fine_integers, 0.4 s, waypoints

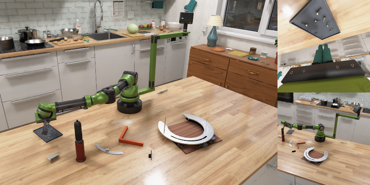R -26 -534 76, -70 15 -70, -22 -98 1, 6. Camera 1101 -796 747, -71 56 -42, 61 79 3
-2599,-53378,7572,-28066,3164,11798,609

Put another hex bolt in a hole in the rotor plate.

1834,-48273,16094,-29983,273,9341,9
